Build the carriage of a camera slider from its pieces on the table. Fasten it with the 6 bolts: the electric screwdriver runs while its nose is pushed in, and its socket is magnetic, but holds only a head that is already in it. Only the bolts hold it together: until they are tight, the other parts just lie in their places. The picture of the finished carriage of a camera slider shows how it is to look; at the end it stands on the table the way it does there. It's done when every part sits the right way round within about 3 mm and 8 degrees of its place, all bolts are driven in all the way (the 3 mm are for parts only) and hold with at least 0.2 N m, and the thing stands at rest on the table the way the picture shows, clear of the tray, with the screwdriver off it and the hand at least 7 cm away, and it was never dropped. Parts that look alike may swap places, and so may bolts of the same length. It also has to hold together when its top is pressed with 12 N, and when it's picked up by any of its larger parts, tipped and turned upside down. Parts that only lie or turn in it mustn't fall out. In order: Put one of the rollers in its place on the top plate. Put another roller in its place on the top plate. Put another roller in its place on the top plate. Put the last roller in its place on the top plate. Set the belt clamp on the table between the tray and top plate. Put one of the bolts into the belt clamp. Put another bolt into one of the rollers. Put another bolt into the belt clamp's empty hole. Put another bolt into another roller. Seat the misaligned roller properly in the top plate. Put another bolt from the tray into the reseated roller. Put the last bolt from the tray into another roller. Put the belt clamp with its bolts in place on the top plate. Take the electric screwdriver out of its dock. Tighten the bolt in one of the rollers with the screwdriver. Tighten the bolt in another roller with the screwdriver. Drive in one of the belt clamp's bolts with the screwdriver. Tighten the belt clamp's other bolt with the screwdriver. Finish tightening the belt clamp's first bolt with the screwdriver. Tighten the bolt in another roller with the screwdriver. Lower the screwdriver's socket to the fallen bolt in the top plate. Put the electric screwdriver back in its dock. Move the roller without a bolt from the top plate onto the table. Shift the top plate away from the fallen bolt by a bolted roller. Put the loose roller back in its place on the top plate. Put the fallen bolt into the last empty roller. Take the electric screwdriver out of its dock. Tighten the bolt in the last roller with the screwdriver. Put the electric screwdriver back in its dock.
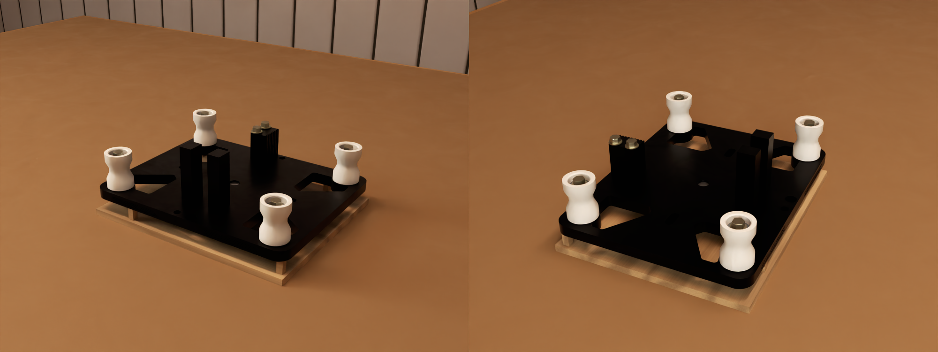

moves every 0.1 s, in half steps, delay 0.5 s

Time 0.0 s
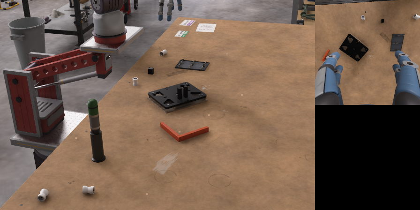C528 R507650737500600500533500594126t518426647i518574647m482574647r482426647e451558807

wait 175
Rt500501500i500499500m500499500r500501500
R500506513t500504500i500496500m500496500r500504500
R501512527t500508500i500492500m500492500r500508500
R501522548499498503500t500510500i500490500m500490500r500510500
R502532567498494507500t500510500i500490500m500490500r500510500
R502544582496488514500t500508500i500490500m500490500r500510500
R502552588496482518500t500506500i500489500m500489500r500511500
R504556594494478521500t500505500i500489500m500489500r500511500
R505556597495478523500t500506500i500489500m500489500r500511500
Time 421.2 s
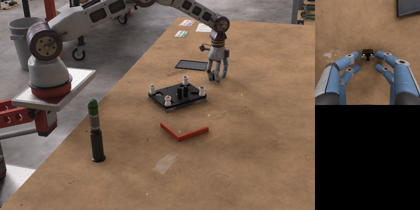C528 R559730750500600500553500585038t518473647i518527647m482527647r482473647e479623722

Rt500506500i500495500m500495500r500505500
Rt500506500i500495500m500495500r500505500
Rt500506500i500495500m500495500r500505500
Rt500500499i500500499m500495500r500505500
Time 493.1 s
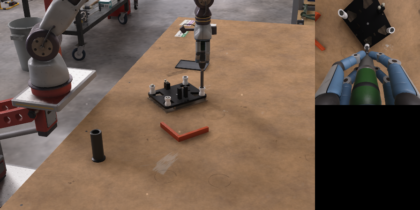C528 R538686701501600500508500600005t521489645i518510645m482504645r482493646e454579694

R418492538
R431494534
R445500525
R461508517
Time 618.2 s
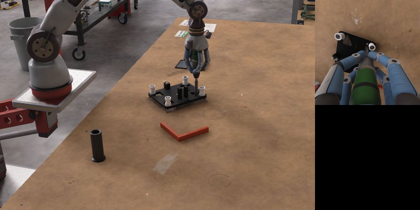C528 R533699701500600499576500435004t521490644i518510645m482503645r482493646e455581694

R507498508
R507498508
R506500506
hold
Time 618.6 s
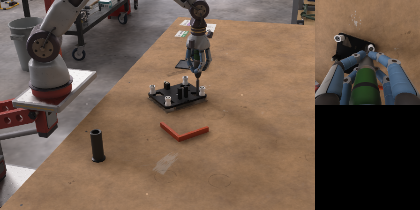C528 R534699702500600499576500435004t521490644i518510645m482503645r482493646e456582695

hold
hold
hold
hold
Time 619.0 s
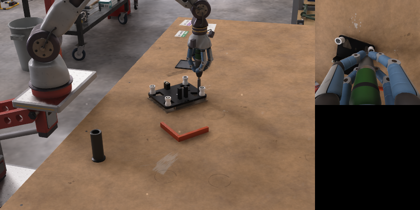C528 R535699703500600499576500435004t521490644i518510645m482503645r482493646e457583696

hold
hold
hold
hold
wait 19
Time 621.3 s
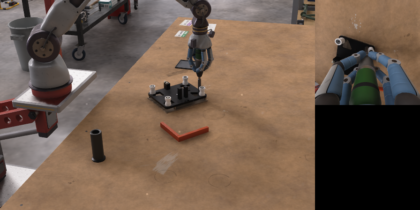C528 R536699703500600499576500435004t521490644i518510645m482503645r482493646e457583696

hold
hold
hold
hold
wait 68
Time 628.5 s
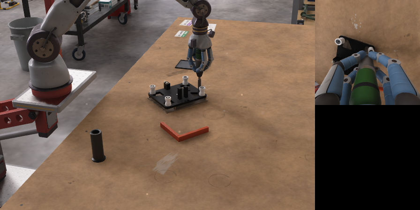C528 R536699703500600499576500435004t521490644i518510645m482503645r482493646e457583696

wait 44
R501490502
R501478502
R498460501
R498448501
R498440501
R499440498
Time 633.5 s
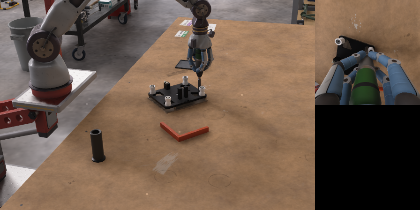C528 R536698703500600499576500435004t521490644i518510645m482503645r482493646e457583696

R494446489
R487456475
R483472461
R480484452
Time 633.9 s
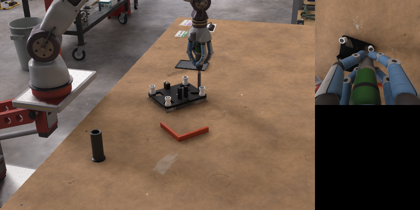C528 R535689704500600499576500435004t521490644i518510645m482503645r482493646e453579696

R481492451
R482494458
R485496469
R487496479
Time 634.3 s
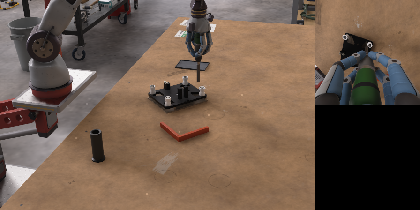C528 R533680699500600499576500435004t521490644i518510645m482503645r482493646e448575693

R493494485
hold
hold
hold
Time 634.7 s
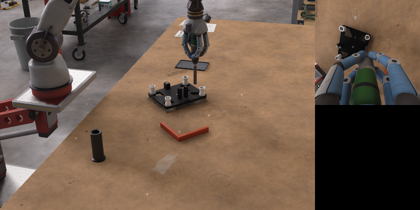C528 R529679690500600500576500435004t521490644i518510645m482503645r482493646e445573689

hold
hold
hold
hold
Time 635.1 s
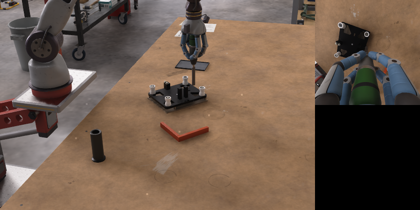C528 R529678688500600499576500435004t521490644i518510645m482503645r482493646e444572689

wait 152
R494492496
R485482488
R469474470
R450476451
R433478434
R429482427
R425486422
R422492419
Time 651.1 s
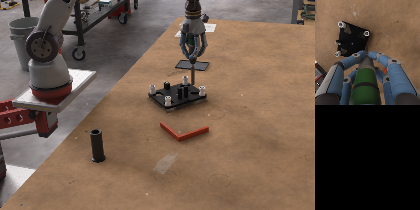C528 R527676687500600499576500435004t521490644i518510645m482503645r482493646e441570688

R419494416
R421496415
R421494417
R426496417
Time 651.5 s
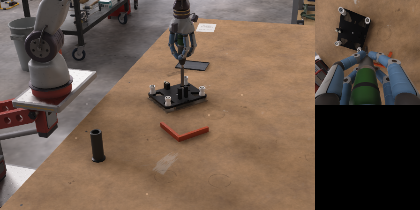C528 R513673673500600500576500435004t521490644i518510645m482503645r482493646e429564683

R428494419
R429494421
R427492421
R424494420
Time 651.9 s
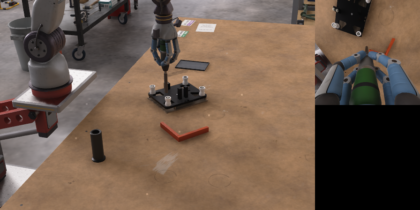C528 R497672656500600500576500435004t521490644i518510645m482503645r482493646e417560678

R424496418
R426496417
R428494417
R424490418
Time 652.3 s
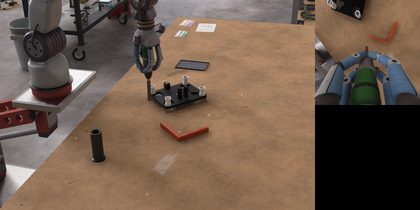C528 R481671639500600500576500435004t521490644i518510645m482503645r482493646e409558676

R423488421
R426488424
R434492429
R442498439
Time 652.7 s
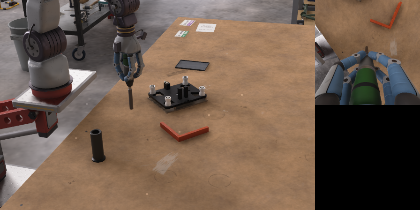C528 R466670622500600500576500435004t521490644i518510645m482503645r482493646e403557673

R452506453
R465512465
R480512477
R492504488
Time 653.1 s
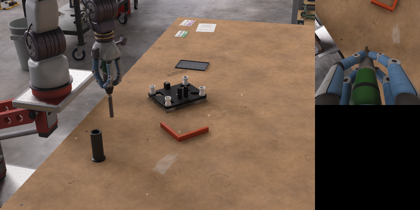C528 R450669606500600500576500435004t521490644i518510645m482503645r482493646e400557670

hold
R500498500
hold
hold
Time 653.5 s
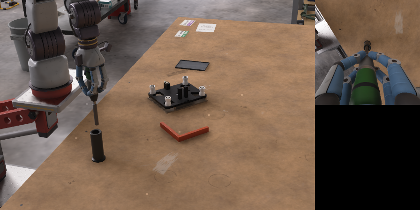C528 R441670597500600500576500435004t521490644i518510645m482503645r482493646e399558666

hold
hold
hold
hold
hold
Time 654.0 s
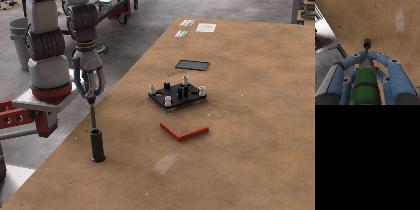C528 R440671596499600499576500435004t521490644i518510645m482503645r482493646e399558665

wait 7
R500504500
R501522502
R503544501
R506562500
R508570497
R504574499
R497572499
R495564497
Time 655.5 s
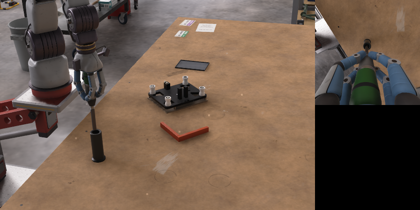C528 R441676596499600499576500435004t521490644i518510645m482503645r482493646e401559663

R497552497
R501538497
R502526499
R501518502
